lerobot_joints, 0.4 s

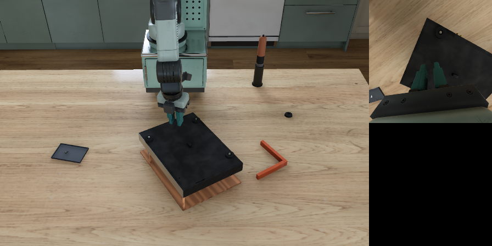R joints -3 37 2 117 6 34 21, 392 14 151, -15 6 -99, 37 93 0, 20. Camera 1460 63 1033, -77 -1 -64, -1 100 -1
{"j1.pos": -2.6, "j2.pos": 37.4, "j3.pos": 1.7, "j4.pos": 117.0, "j5.pos": 5.8, "j6.pos": 34.0, "j7.pos": 21.0, "grip.pos": 21}

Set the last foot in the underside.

{"j1.pos": -14.4, "j2.pos": 35.2, "j3.pos": 4.5, "j4.pos": 121.7, "j5.pos": 1.9, "j6.pos": 30.1, "j7.pos": 22.8, "grip.pos": 28}
